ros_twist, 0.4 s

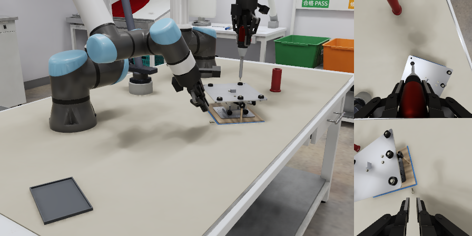R 417 -201 79, 17 51 -84, 46 -80 -39, 14. L 418 77 247, -2 -1 -100, 88 -47 -1, 38. Camera 962 -1166 433, -52 78 -34, 83 56 0

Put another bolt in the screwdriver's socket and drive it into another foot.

right_twist: {linear: {x: -0.012, y: 0.041, z: -0.024}, angular: {x: -0.47, y: -0.64, z: 0.59}}
right_gripper: {position: 0.014}
left_twist: {linear: {x: 0.000, y: 0.009, z: -0.002}, angular: {x: 0.00, y: 0.00, z: 0.00}}
left_gripper: {position: 0.028}
